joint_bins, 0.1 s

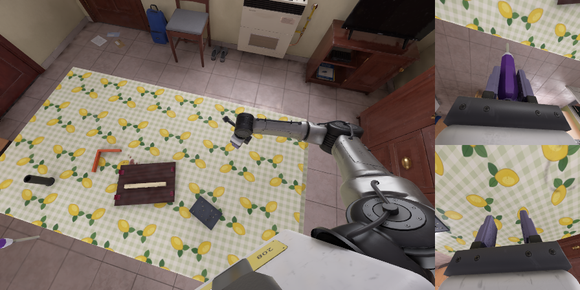R joints 32 48 -61 106 51 -83 26, 417 -263 158, 0 0 -100, 42 -91 0, 45. L joints 80 77 -96 67 94 -74 -49, 452 678 329, 1 -1 -100, -63 -78 0, 29. Torso joints 512. Base. Camera 208 -27 875, 32 -17 -93, -48 -88 0

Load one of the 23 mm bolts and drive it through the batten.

128 127 128 128 128 128 128 123 128 128 128 127 128 128 127 0 128 125 125 129
